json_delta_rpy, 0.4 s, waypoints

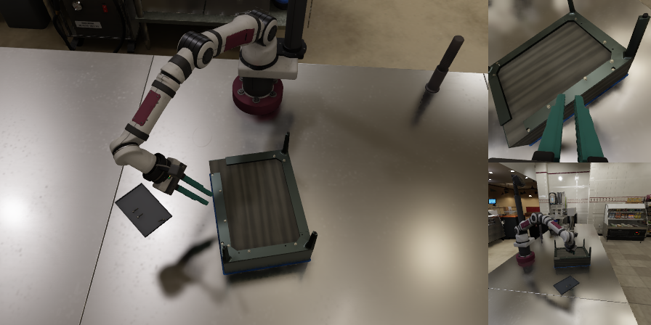R 477 -106 144, 4 68 -73, 88 -38 -30, 13. Camera 981 36 1108, -54 -5 -84, -8 100 0

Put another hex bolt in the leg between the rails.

{"arm": {"position": {"x": -21.0, "y": -66.4, "z": -32.4}, "rotation": {"roll": -24.5, "pitch": 6.4, "yaw": -7.4}}}
